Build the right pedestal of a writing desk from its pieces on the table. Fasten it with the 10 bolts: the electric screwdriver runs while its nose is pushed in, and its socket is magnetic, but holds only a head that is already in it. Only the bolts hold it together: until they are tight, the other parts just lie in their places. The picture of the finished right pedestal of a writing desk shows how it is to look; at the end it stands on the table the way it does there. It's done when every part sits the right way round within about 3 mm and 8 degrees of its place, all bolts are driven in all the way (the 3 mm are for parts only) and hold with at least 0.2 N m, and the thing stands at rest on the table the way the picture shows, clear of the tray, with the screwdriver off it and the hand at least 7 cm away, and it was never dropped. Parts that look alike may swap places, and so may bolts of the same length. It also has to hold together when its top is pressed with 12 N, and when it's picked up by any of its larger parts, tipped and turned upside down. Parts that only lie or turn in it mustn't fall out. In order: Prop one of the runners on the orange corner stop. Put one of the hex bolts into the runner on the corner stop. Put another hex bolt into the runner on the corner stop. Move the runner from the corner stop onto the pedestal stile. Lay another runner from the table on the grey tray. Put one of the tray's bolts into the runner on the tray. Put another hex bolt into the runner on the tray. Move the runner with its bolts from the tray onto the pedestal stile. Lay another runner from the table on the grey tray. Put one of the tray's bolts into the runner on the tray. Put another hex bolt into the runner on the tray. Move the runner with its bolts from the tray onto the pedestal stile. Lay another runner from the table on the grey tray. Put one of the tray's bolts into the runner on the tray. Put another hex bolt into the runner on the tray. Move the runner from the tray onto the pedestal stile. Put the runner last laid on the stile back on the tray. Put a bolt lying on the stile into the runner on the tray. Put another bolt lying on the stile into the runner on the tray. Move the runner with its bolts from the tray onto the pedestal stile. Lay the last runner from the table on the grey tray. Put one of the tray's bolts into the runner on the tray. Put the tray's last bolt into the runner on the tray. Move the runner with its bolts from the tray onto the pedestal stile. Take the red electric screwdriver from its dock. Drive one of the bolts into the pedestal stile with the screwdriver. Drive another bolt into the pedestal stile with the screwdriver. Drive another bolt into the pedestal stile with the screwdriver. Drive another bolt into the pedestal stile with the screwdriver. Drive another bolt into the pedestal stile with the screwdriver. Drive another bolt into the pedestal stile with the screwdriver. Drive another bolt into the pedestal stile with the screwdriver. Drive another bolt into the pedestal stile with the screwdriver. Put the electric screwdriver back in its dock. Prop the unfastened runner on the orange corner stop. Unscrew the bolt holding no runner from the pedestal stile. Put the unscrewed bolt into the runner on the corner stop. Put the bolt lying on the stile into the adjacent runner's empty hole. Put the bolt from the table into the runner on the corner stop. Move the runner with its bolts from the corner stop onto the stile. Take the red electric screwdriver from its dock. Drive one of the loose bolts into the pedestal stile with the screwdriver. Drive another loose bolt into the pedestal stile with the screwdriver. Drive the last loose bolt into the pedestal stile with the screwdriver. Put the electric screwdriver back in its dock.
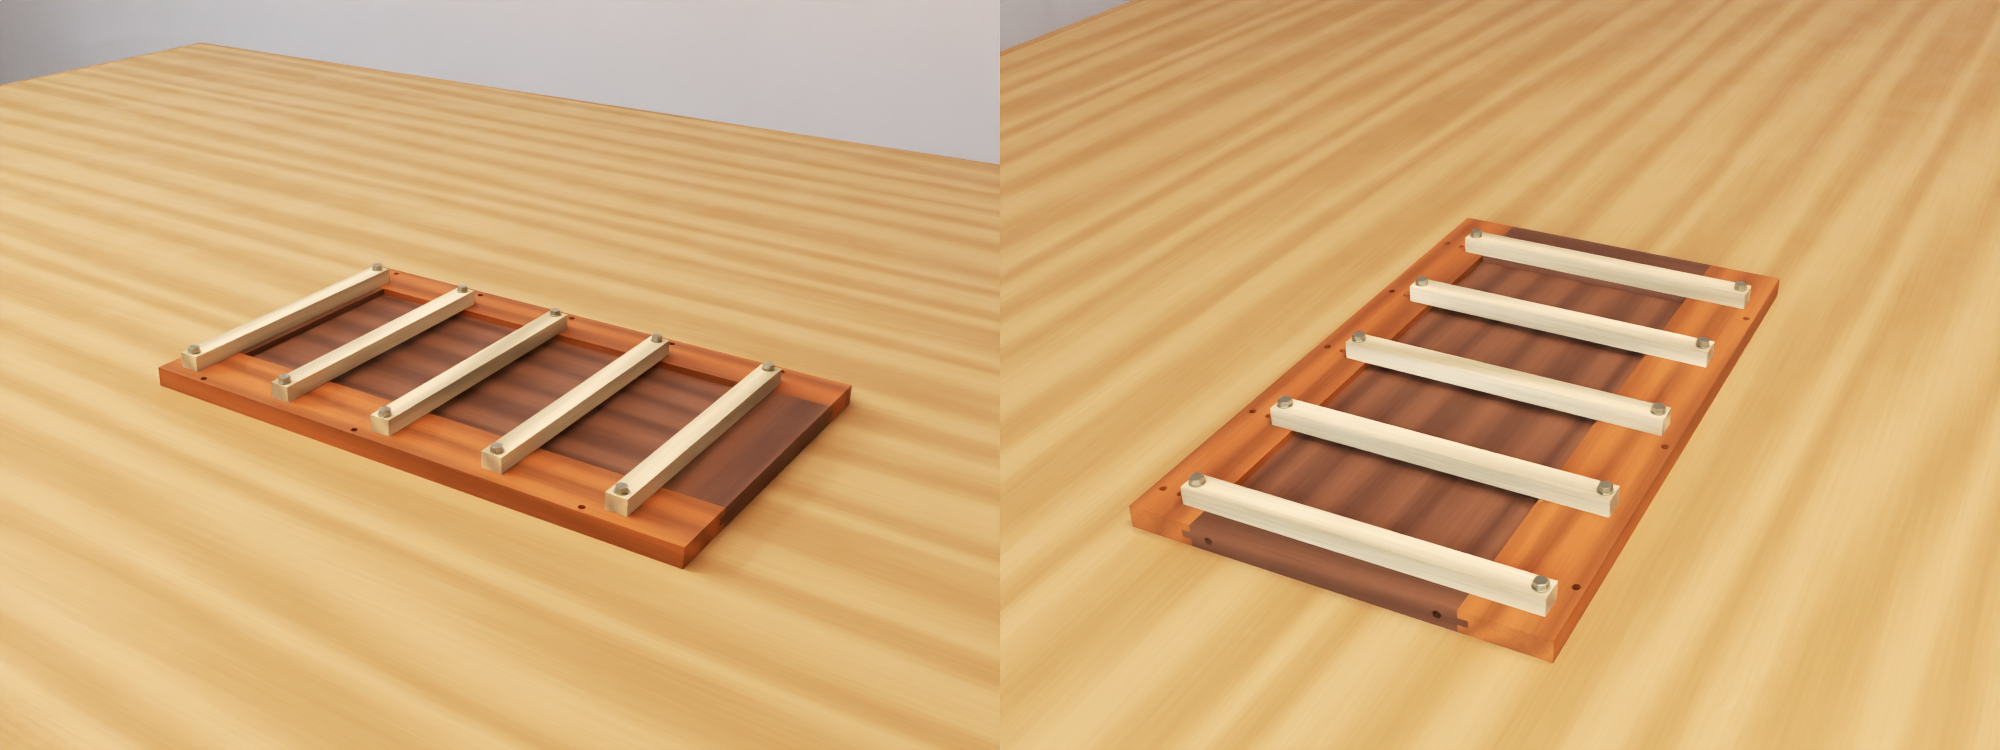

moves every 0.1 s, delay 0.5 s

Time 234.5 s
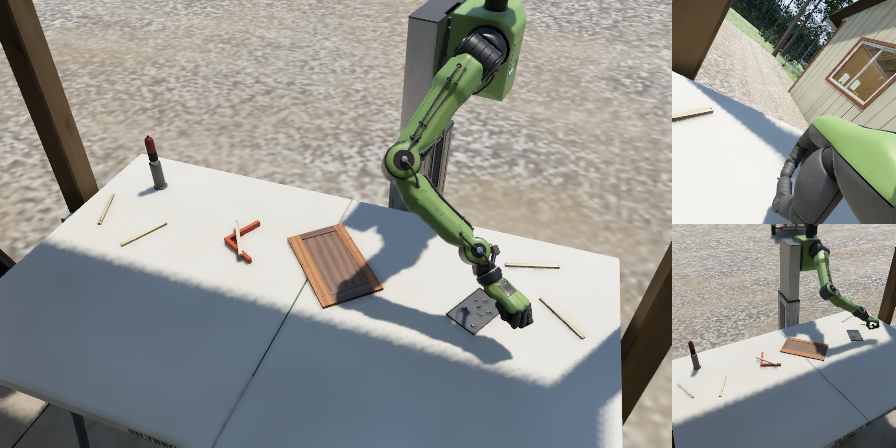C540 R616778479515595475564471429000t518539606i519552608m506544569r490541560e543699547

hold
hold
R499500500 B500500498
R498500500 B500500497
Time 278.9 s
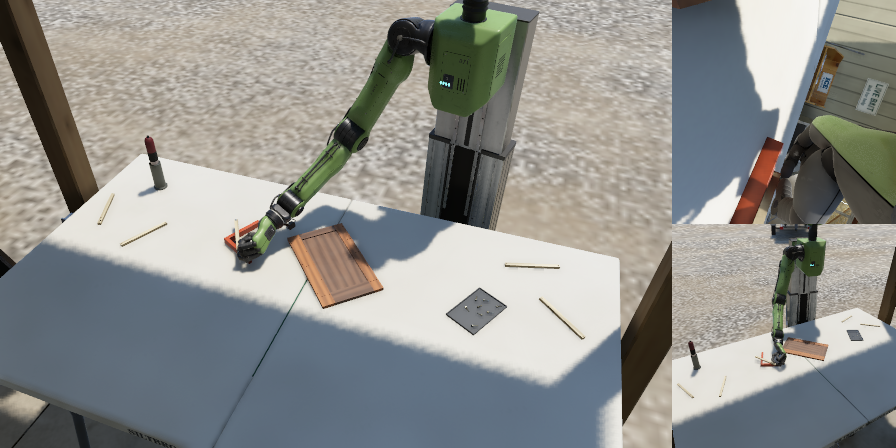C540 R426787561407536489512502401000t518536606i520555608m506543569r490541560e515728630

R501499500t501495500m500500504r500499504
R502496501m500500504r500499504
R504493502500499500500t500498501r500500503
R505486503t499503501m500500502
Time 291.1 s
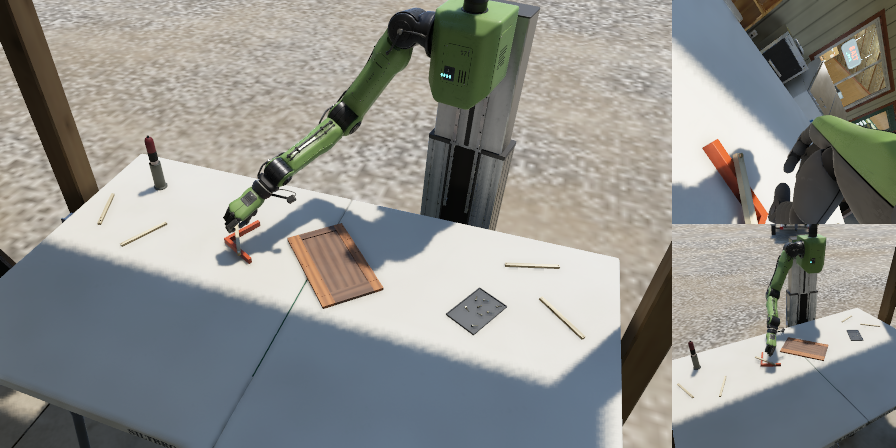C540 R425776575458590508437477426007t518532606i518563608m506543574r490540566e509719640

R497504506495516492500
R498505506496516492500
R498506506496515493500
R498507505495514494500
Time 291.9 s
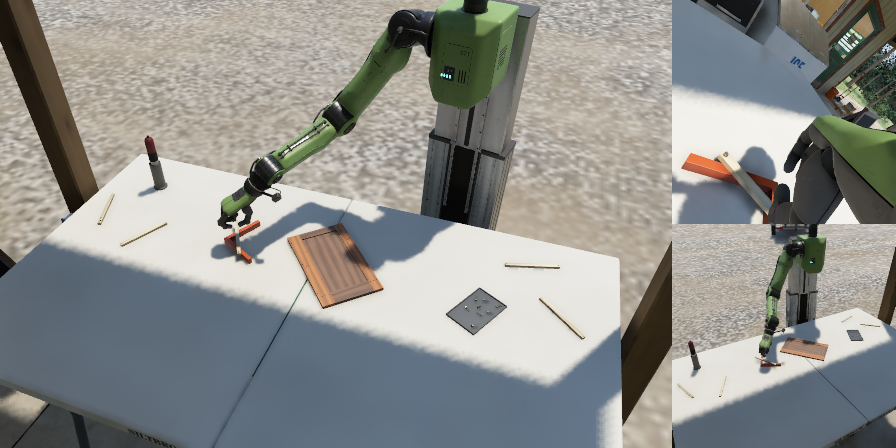C540 R423779580487599507406490467007t518531606i518563608m506543574r490540566e505717635

hold
hold
hold
hold
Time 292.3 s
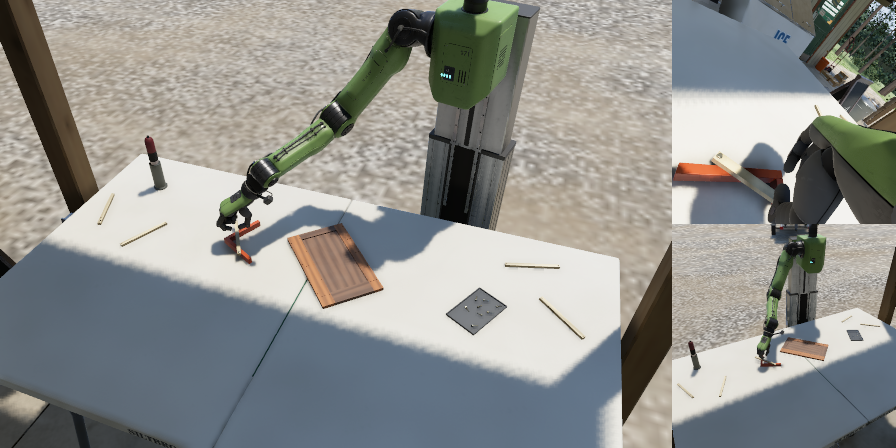C540 R423784582495600502402495483007t518531606i518563608m506543574r490540566e504716632

hold
hold
hold
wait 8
R500501499
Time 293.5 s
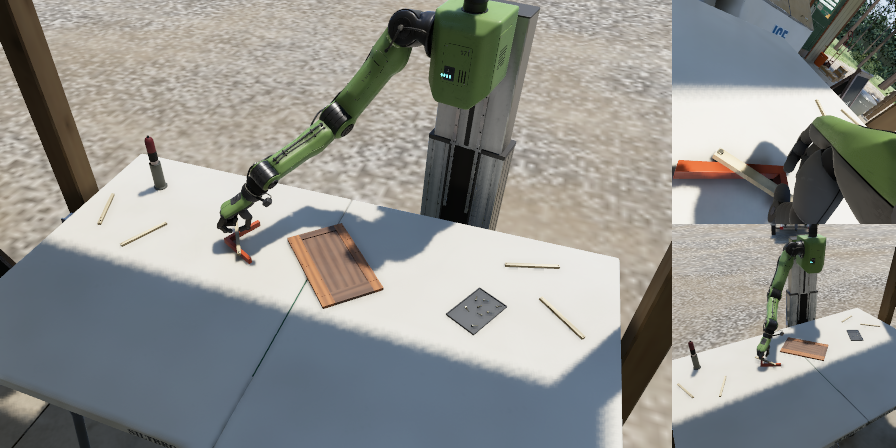C540 R423785582495600502401496484007t518531606i518563608m506543574r490540566e504716631

R501508499499499500500
R502514499
R502514500499499499500
R501510500
R500505500
R500502500
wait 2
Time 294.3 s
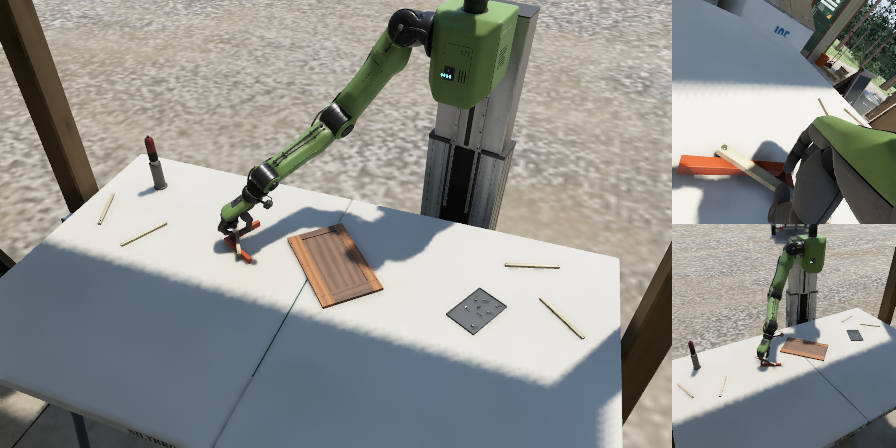C540 R424789582496600501402496483007t518531606i518563608m506543574r490540566e504716629

hold
hold
hold
R500501500
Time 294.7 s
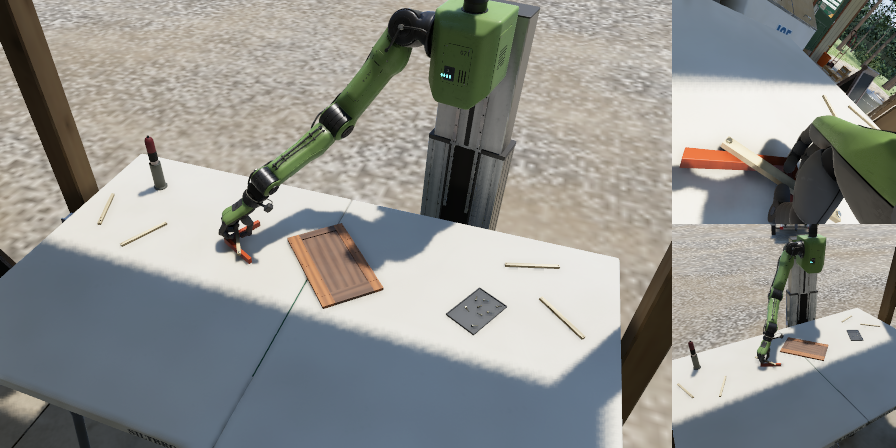C540 R424792582496600500402496482007t518531606i518563608m506543574r490540566e504715628

R500502500
hold
R501502500
hold
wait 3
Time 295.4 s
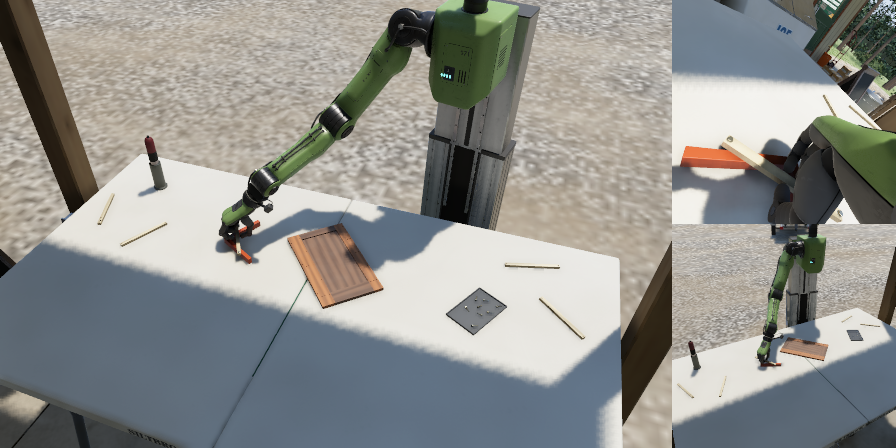C540 R424792582496600500402497482007t518531606i518563608m506543574r490540566e504715628

hold
Rt500501500i500499500
R500500500500500500500t499505500i500495500
Rt500505500
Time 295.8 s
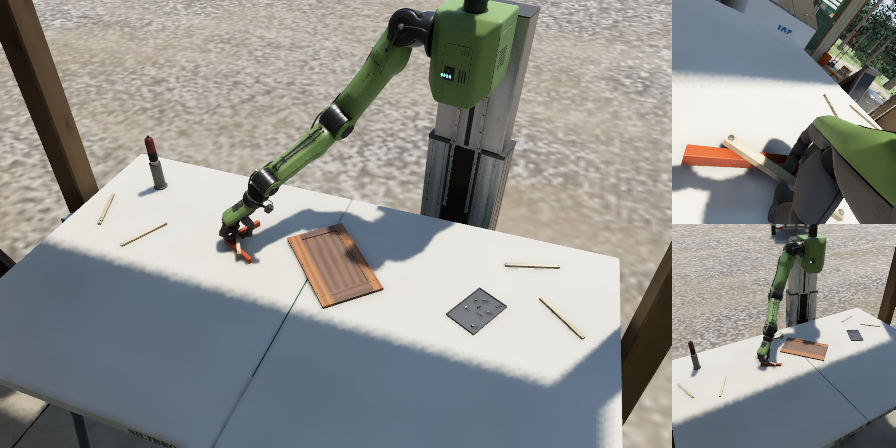C540 R424792582497600500402497482007t518531606i518563608m506543574r490540566e504715628

Ri501495500
Ri501494500
Rt500498499i500498498
Rt500501498i500497497m500500497r500500497
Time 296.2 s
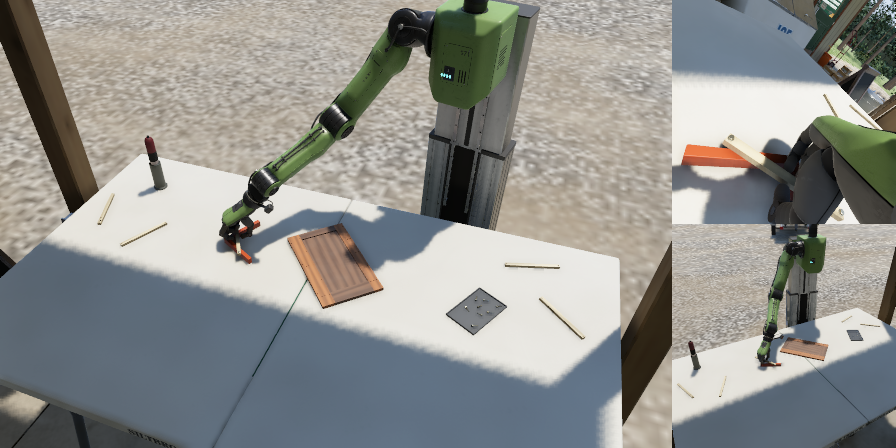C540 R424793582497600500402497482005t518532606i518562608m506543574r490540566e504715628

hold
Rt500504498i500497499m500500497r500500497
Rm500500497r500500497
Rm500500497
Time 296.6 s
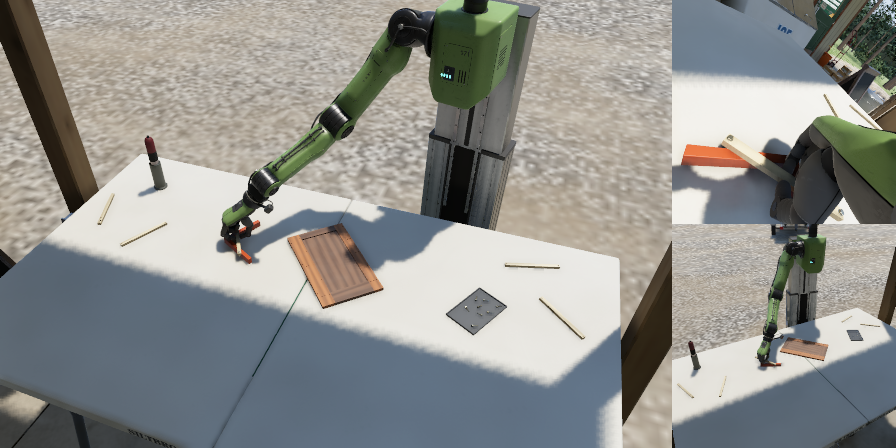C540 R424792582497600500402497482001t518534607i519557609m506543574r490540566e504715628

Ri501496499m500500497r500500497
Rm500500497r500501497
Rt501503499m500500497
hold
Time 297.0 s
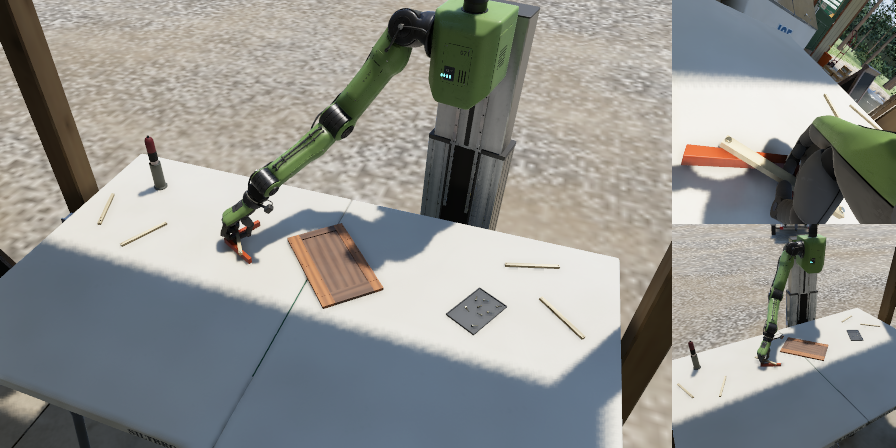C540 R424793582497600500402497482000t517535605i518557608m506543570r490540562e504715628

Rm500501498r500501499
Ri500496498
R500498500
R500496500
